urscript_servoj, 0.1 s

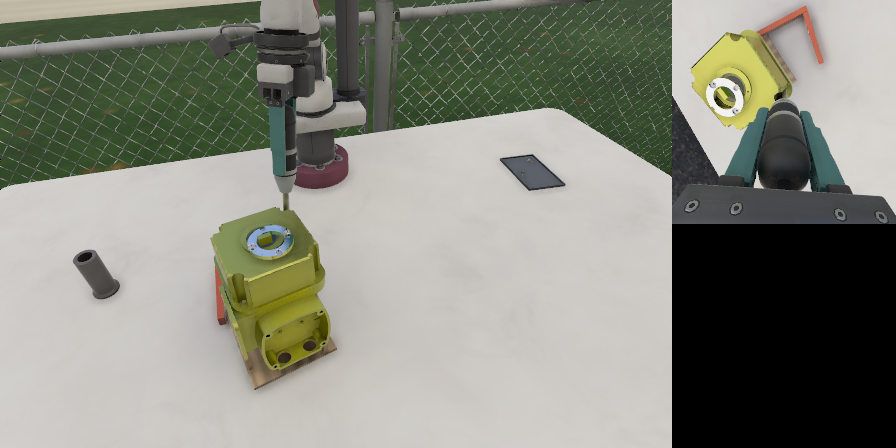R joints 12 8 104 -25 68 -93, 372 -102 267, 15 -12 -98, -89 42 -19, 35. Camera 866 -125 561, -74 15 -65, 22 97 -4
servoj([0.2087, 0.1414, 1.8137, -0.4383, 1.1889, -1.6200])
rq_move(144)

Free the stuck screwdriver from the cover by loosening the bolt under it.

servoj([0.1986, 0.0992, 1.8768, -0.4356, 1.0832, -1.5563])
rq_move(175)
